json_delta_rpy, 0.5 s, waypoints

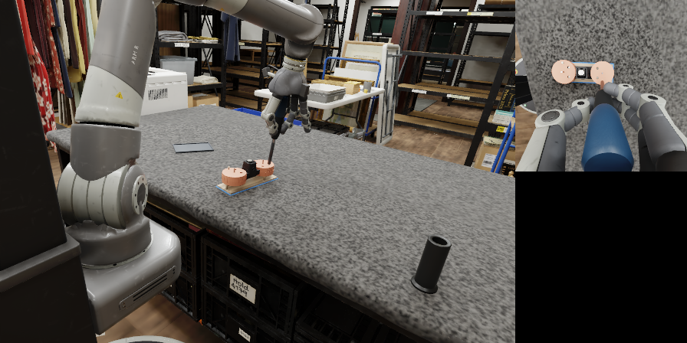R 583 -25 184, 4 19 -98, 98 -20 0, 18, tips 0 -18 174, 30 13 176, 0 23 178, -30 103 173. Base. Camera -186 -488 427, 76 52 -40, 59 -81 7

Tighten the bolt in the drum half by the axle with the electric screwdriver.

{"arm": {"position": {"x": 4.3, "y": 17.9, "z": 4.0}, "rotation": {"roll": -8.5, "pitch": 1.6, "yaw": 0.3}, "grip": 0.02, "thumb": {"thumb_x": 0.0, "thumb_y": 21.0, "thumb_z": -9.2}, "index": {"index_x": 0.0, "index_y": -9.9, "index_z": -4.0}, "middle": {"middle_x": 0.0, "middle_y": -27.8, "middle_z": -12.0}, "ring": {"ring_x": 0.0, "ring_y": 5.8, "ring_z": -4.2}}, "base": {"forward": 0.1, "left": 0.0, "turn_left": 0.0}}
